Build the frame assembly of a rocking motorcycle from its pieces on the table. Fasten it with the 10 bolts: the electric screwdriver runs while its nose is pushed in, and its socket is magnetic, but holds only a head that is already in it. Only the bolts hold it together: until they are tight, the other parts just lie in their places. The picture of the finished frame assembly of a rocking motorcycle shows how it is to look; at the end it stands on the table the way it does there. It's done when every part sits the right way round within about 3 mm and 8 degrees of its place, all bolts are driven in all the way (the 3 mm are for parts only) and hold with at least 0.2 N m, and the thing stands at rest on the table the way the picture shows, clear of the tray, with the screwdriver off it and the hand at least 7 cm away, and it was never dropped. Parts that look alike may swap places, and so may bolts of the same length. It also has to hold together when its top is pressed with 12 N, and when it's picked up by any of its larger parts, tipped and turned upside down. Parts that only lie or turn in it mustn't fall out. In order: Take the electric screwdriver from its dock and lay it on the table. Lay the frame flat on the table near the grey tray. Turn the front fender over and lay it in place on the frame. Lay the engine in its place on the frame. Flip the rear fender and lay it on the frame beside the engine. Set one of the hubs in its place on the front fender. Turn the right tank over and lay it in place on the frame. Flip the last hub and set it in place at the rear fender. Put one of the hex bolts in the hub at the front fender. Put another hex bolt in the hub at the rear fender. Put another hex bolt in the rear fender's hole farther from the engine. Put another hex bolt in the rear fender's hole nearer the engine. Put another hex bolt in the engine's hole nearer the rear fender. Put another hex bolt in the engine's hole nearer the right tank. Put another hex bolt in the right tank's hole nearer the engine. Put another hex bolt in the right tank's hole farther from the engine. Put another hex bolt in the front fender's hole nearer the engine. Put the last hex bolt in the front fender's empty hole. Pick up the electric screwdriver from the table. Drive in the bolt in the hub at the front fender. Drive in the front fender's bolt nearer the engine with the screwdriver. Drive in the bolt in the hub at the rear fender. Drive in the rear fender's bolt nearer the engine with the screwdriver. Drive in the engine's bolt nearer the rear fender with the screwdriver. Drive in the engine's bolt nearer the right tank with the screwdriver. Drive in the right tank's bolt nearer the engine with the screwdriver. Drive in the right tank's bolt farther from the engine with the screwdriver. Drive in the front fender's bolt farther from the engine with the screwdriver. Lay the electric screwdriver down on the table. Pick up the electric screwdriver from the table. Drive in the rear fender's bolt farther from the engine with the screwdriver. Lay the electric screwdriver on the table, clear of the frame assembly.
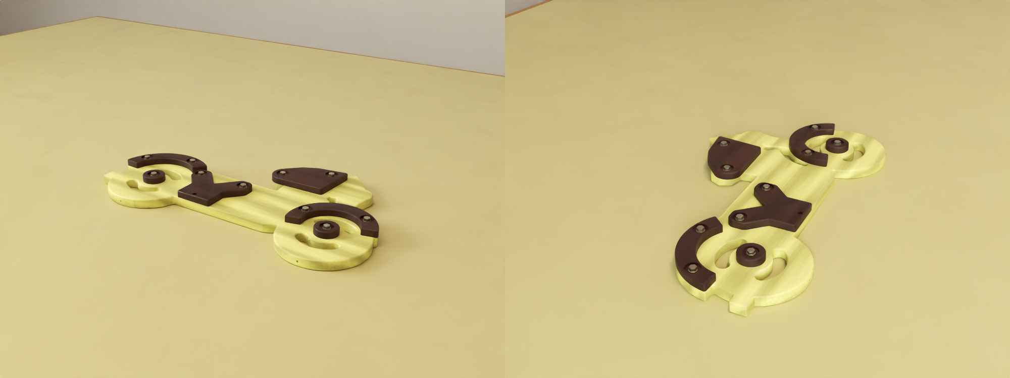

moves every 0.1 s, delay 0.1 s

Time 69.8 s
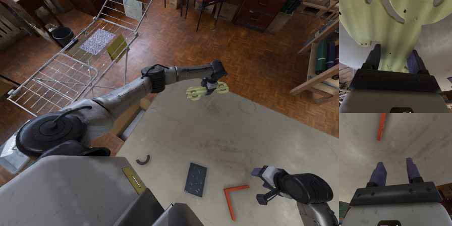C569 R601647230501600500432501574050e600604147 L561664355498600498524499403064e483607332 E548569

B498500535
B499500528
B499499520
B499500513
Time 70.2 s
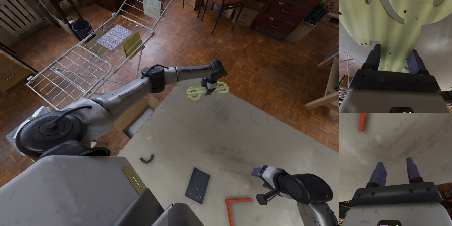C569 R600647230501600500432501574050e601604147 L561664355498600498524499403064e483607332 E548569

hold
hold
hold
hold
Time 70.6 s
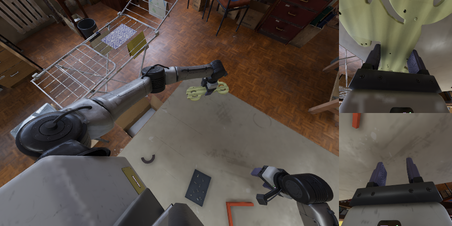C569 R600647230501600500432501574050e600604147 L561664355498600498524499403064e484607332 E548569

hold
hold
hold
hold
